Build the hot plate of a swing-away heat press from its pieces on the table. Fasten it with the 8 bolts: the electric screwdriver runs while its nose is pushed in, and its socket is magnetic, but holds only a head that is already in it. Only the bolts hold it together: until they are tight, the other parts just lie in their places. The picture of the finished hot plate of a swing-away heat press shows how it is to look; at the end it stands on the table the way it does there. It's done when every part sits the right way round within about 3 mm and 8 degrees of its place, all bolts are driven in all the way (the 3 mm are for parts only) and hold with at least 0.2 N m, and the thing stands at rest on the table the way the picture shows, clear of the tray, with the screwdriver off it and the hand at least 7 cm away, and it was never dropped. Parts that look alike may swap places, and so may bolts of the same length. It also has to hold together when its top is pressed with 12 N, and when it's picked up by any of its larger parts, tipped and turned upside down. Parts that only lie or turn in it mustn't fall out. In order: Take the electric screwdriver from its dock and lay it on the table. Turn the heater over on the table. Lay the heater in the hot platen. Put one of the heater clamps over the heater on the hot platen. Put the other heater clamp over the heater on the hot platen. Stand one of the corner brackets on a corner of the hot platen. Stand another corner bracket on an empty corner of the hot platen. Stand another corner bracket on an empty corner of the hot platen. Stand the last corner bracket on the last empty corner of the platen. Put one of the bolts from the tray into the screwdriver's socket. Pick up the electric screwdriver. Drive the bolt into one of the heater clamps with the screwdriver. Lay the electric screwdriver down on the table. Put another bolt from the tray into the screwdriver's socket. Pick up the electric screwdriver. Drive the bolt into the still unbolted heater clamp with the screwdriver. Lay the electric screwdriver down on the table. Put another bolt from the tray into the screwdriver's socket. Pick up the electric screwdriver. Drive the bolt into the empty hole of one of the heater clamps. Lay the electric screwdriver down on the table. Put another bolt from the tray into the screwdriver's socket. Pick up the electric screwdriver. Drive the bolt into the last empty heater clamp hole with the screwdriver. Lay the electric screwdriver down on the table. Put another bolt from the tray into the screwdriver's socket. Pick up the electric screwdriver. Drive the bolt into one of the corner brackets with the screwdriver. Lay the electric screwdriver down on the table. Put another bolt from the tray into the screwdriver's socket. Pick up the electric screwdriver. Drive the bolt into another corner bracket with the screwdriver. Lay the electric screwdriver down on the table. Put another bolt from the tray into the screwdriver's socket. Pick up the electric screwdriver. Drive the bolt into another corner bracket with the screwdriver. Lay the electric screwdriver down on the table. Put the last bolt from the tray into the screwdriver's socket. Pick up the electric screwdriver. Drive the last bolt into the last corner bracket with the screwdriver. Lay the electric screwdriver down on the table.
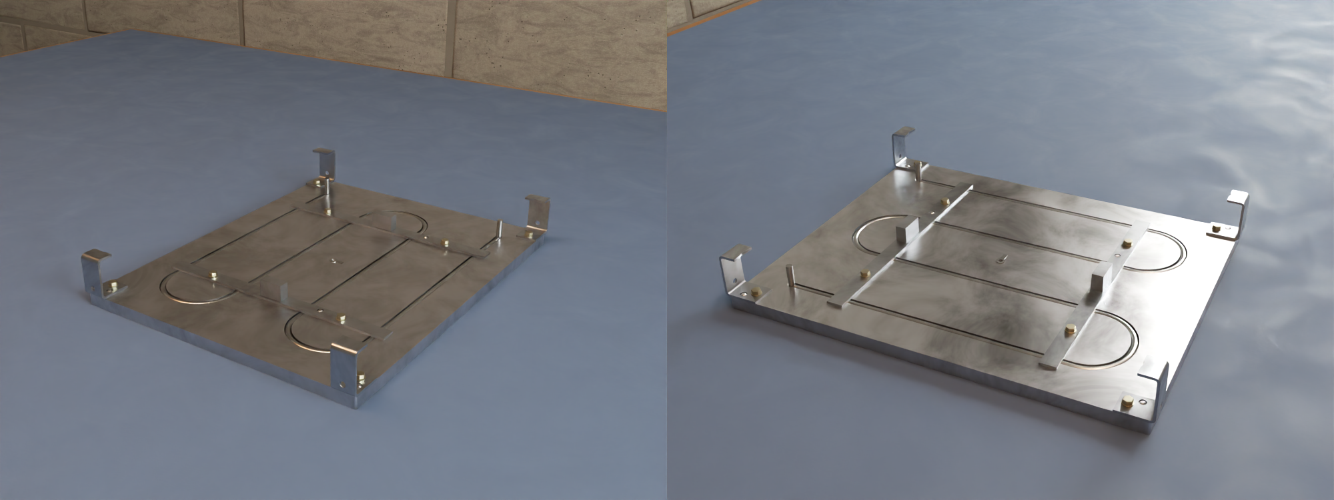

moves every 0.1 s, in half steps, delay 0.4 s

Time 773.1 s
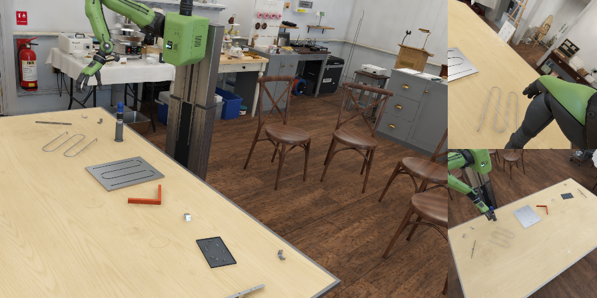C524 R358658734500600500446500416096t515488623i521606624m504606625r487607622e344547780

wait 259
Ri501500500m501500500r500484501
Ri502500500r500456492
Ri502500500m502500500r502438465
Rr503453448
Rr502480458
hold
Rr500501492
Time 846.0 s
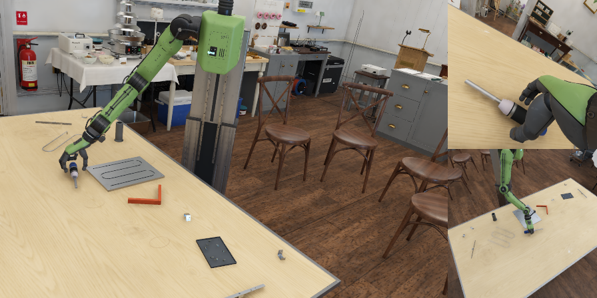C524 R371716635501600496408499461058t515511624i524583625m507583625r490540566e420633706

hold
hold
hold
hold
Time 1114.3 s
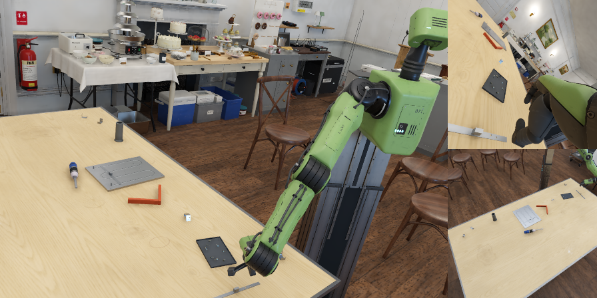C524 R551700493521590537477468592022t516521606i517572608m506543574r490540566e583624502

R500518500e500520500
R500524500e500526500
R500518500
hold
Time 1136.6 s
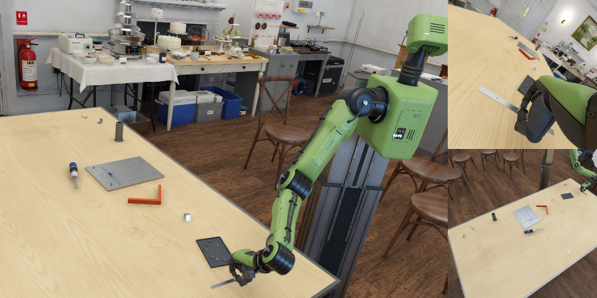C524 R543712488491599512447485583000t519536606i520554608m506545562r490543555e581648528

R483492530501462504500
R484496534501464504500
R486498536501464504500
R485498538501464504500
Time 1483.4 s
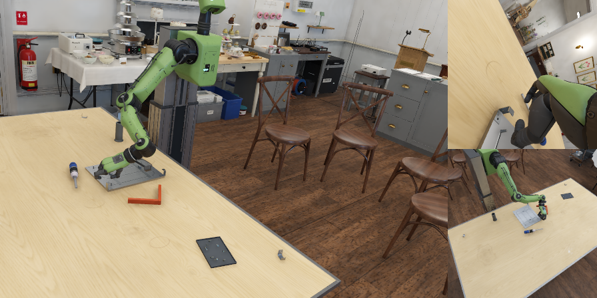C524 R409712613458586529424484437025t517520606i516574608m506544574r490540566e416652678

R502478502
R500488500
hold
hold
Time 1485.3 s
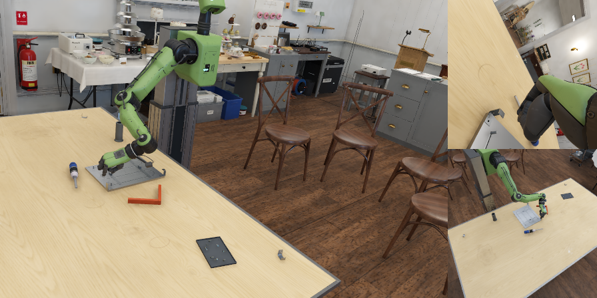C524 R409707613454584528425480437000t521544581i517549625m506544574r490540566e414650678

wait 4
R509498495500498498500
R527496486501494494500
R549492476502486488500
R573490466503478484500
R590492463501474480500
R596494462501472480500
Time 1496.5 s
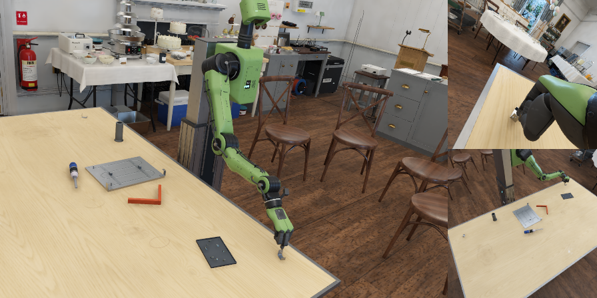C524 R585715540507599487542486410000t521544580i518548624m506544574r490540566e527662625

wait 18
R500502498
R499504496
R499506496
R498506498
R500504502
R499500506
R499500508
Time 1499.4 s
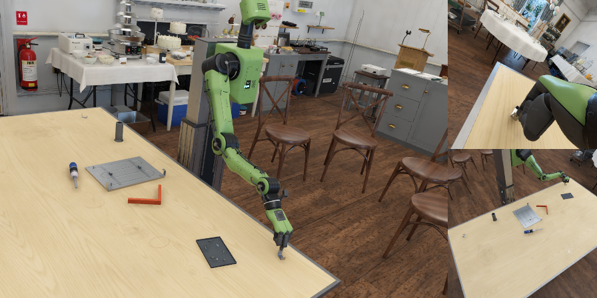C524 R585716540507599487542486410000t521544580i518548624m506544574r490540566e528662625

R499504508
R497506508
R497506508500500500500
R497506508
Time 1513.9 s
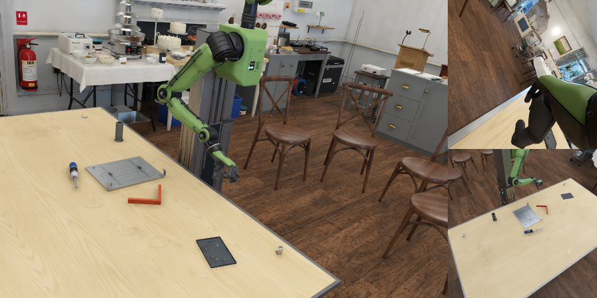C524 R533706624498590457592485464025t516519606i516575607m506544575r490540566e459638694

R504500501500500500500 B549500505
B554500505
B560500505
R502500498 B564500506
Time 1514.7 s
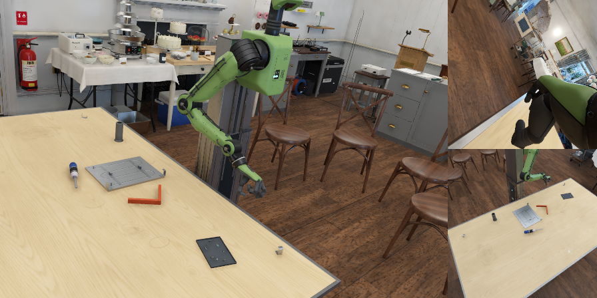C524 R562706597499590457593485467025t516519606i516575607m506544575r490540566e485638669

B575501507
B576501507
B576501506
B576500505
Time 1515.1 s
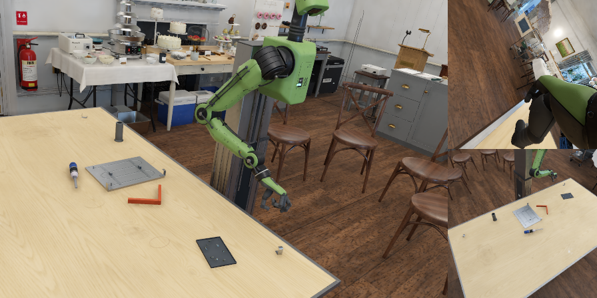C524 R584706576499590457594485468025t516519606i516575607m506544575r490540566e506638647

B574500505
B572500505
B568501507
B565501506
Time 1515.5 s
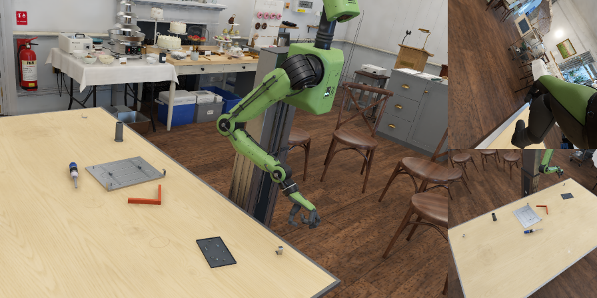C524 R609706554500590457594485470025t516519606i516575607m506544575r490540566e529638623

B561500504
R498500502 B557500503
B552500505
B546500505
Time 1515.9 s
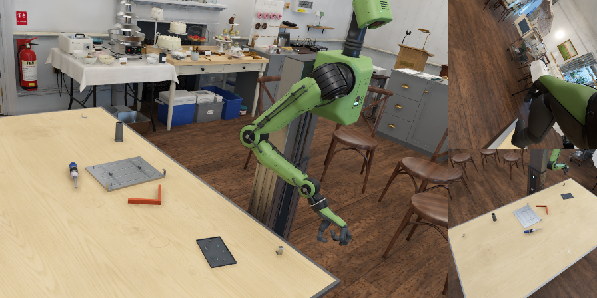C524 R632706534501590457595485472025t516519606i516575607m506544575r490540566e551638602

B541500503
B534500503
R498498502 B528500503
B521500502
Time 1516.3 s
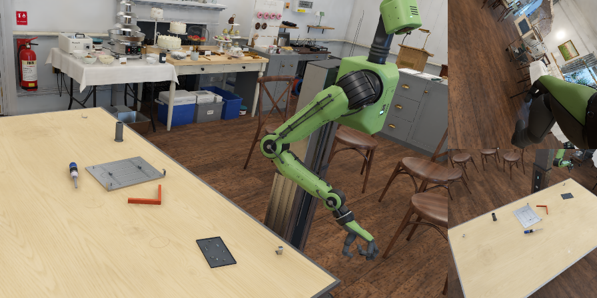C524 R650706519501590457595485473025t516519606i516575607m506544575r490540566e569638585

B514500501
R498500502 B506500500
R496500501 B502500497
R492500501 B500500490
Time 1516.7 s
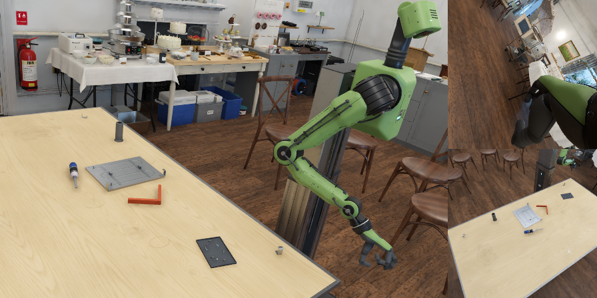C524 R661706510502590457595486474025t516519606i516575607m506544575r490540566e581638574

R486500498504502499500 B500500479
R483502495506504499500 B499500468
R481504495506504499500 B500500459
R479504494506502499500 B500500451
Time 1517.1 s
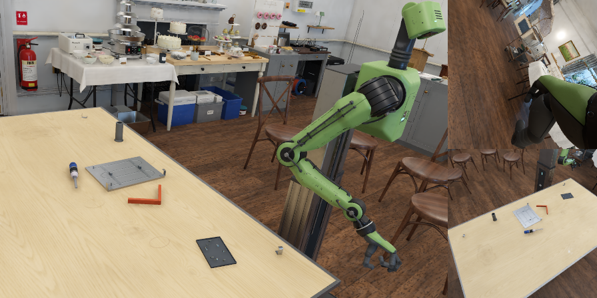C524 R662706508502590457595485473025t516519606i516575607m506544575r490540566e583638571

R480504497504502499500 B500500443
R482504497506504501500 B500500436
R484504497506504501500 B500500429
R486504498504504501500 B500500424
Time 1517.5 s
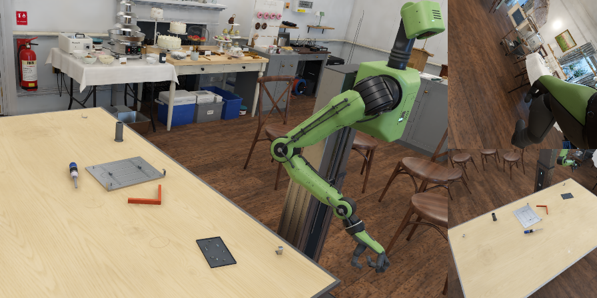C524 R650707507498592461591486462025t516519606i516575607m506544575r490540566e578636574

R488504500504502501500 B500500420
R490502500502502500500 B500500417
R494502501502502498500 B500500415
R496502501 B500500415
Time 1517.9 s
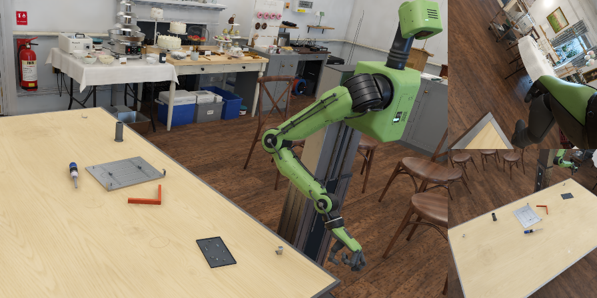C524 R629708508490593466581488442025t516519606i516575607m506544575r490540566e571634584

B500500416
B500500418
R502500498 B500500421
R505498497 B500500425
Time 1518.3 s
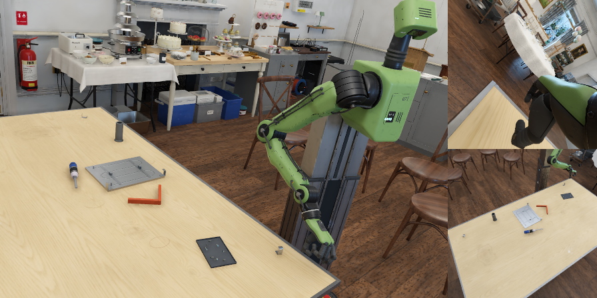C524 R607708516483594471564488424025t516519606i516575607m506544575r490540566e568632602

R507498495498498502500 B500500431
R509498493 B500500437
R512498492497498504500 B500500444
R514496490497496504500 B500500453
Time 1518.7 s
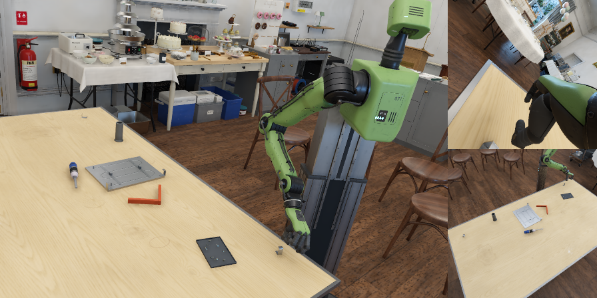C524 R589708529476594476544488411025t516519606i516575607m506544575r490540566e571632621

R514496490495496503500 B500500462
R516496489495496503500 B500500471
R517496487497496506500 B500500481
R517496485497496506500 B500500491
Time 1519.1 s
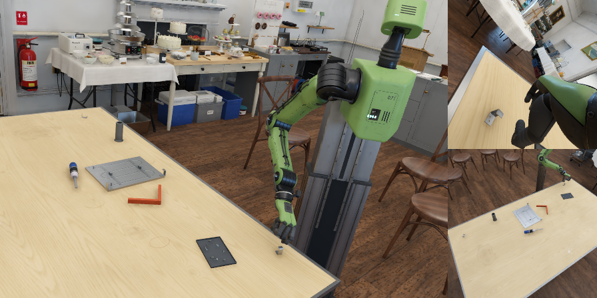C524 R580708539471593479529488405025t516519606i516575607m506544575r490540566e579634635

R515496484497496506500
R513496486
R510498491500498502500
hold
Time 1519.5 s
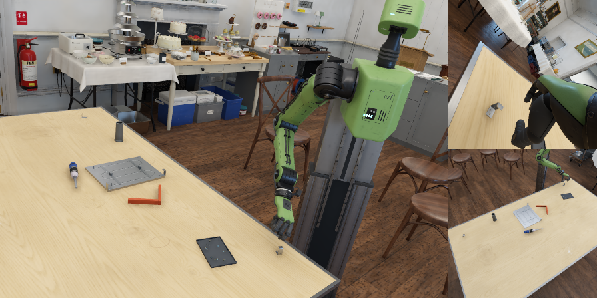C524 R578707541467592478525486404025t516519606i516575607m506544575r490540566e588636641

R502500500
R500500500500500500500
hold
hold
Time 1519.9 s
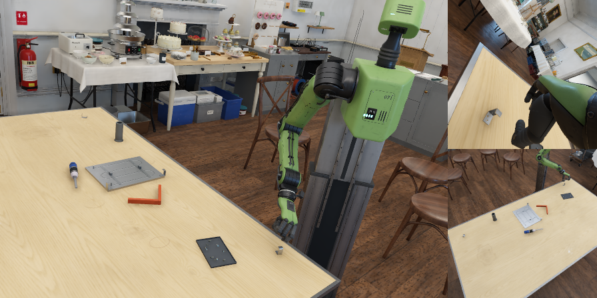C524 R581706539465590476527485405025t516519606i516575607m506544575r490540566e593638640

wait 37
R506508499
R510518500
R516530499500502500500
R518540499
R516542499
R510540500500500502500
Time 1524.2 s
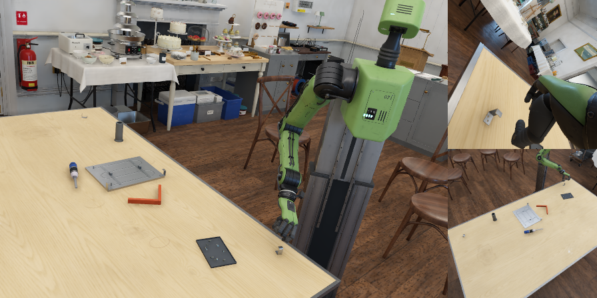C524 R581707539464590476527486405025t516519606i516575607m506544575r490540566e594638640

R504532501
R500524500
R500520502
R500514502
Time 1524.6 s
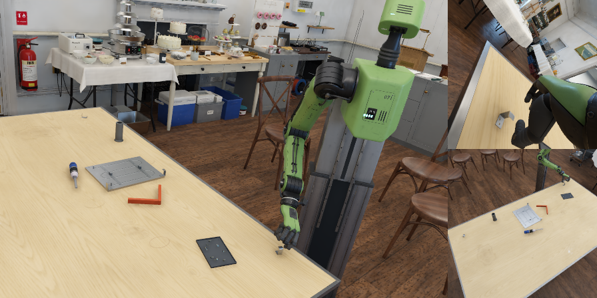C524 R584714538464590477526486404025t516519606i516575607m506544575r490540566e600641637

R500508500
R500502500
hold
hold
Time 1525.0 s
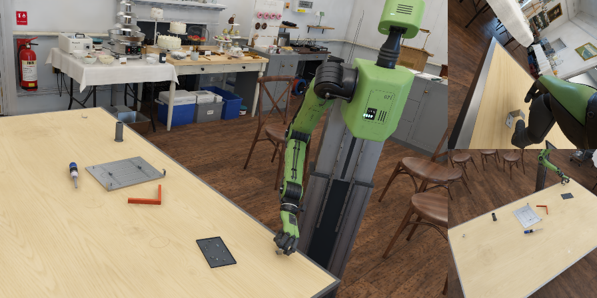C524 R585720538463590476526485405025t516519606i516575607m506544575r490540566e602643634

R500500500
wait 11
R500502500
R500506500
R500508498
R500510498
R500508498
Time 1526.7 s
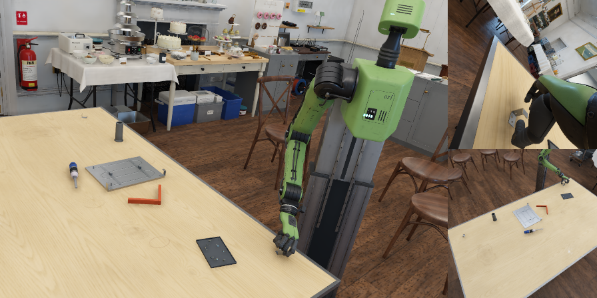C524 R585721539463590476526486405025t516519606i516575607m506544575r490540566e602643634

hold
hold
hold
hold
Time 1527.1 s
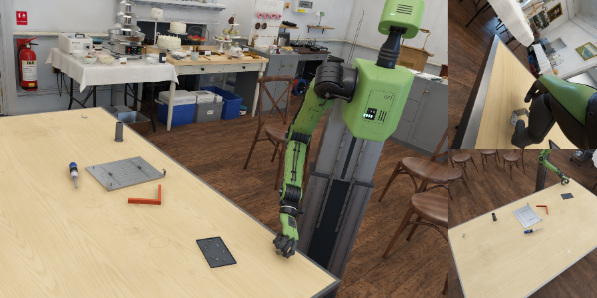C524 R585723538463590476526485405025t516519606i516575607m506544575r490540566e602643633

hold
Rt500501500i500499500
Rt501504500i501496500
hold
Ri500496500
Ri500496500
Rt500502500i500496500
Rt500503500i500496500
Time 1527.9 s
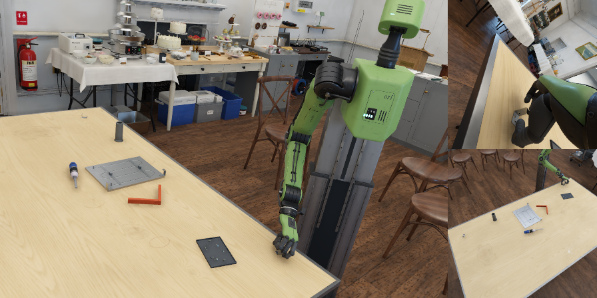C524 R585723538463590476526486404022t517522606i517572607m506544575r490540566e602644633

Rt500503500i500496500
Rt500503500i500496500
Rt500503500i500496500
Rt501503500i501496500
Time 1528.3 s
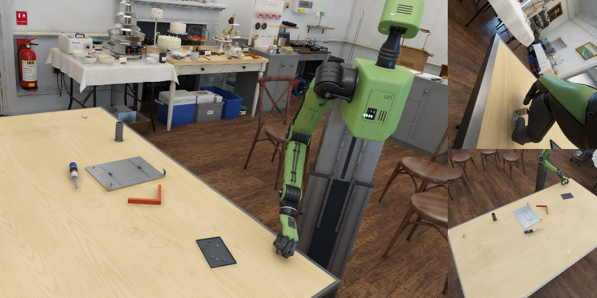C524 R585723538463590476526486404016t517524606i517567607m506544575r490540566e602644633

Rt501503500i501496500
Rt500503500i500496500
Rt500503500i500496500
Rt500503500i500496500
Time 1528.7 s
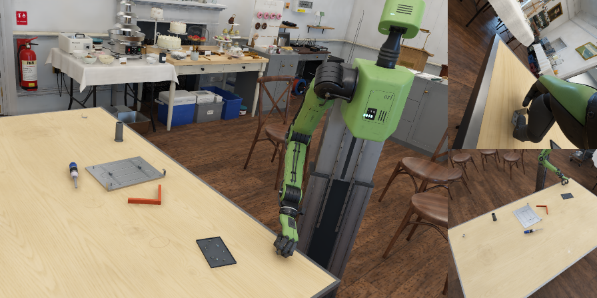C524 R585723538463590476526486404010t517528606i518563607m506544574r490540566e602644633

Rt500503500i501496500
Rt500504500i501496500
Ri500496500
Rt500503500i500496500
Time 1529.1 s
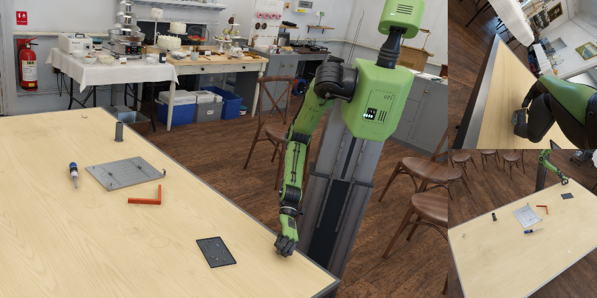C524 R585723538463590476526486404004t518532606i518558607m506544574r490540566e602644633

Rt500503500
Rt500503500
Rt500500499
Rt500503498i501496498m500500498r500500499
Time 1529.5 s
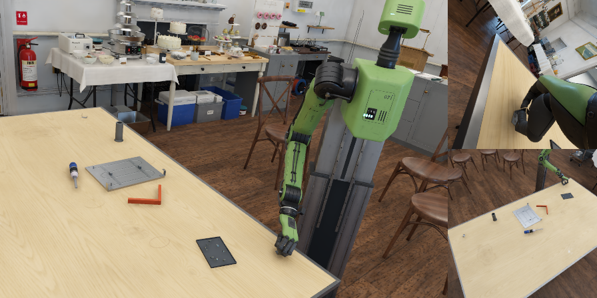C524 R585723538463590476526486404000t518536606i519553608m507544574r490540566e602644633

Rt501506496i502493496m500500497r500500497
Rt501509495i502492494m500500497
Ri501493495m500500497r500500497
Rt501509496i500492495m500500497r500500497
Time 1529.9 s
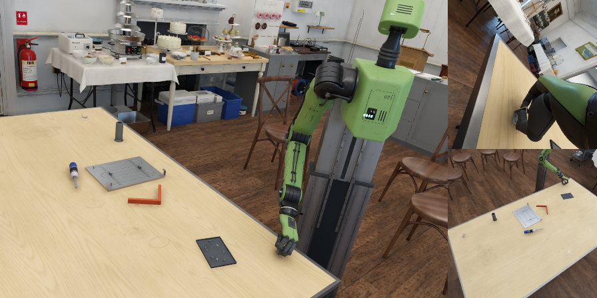C524 R585723538463590476526486404000t518537606i519552608m507544574r490540566e602644633

Rm500500497r500500497
Rm500500497r500500497
Rm500500497r500501497
R500498500i501491494m500500497
